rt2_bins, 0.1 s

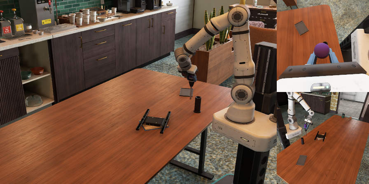R 85 -341 249, -59 -11 -80, -18 98 0, 37. Base. Camera 1498 866 930, -59 -71 -39, -77 64 0

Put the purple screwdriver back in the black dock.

0 115 128 129 128 129 113 255 128 128 128
